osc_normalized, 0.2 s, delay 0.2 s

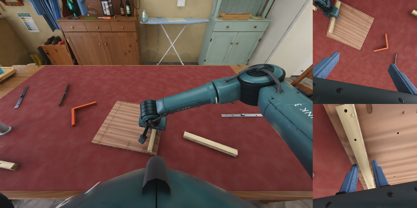R 441 8 32, 30 -7 -95, 19 98 -1, 31. L 523 258 481, 0 0 -100, 0 100 0, 110. Base. Head 0 45. Camera 111 0 530, 71 0 -71, 0 -100 0

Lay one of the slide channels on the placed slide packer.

[0.003, -0.090, 0.118, 0.020, 0.006, -0.073, 0.44, 0.000, 0.000, 0.000, 0.000, 0.000, 0.000, -1.00, 0.000, 0.000, 0.000, 0.000, 0.000]
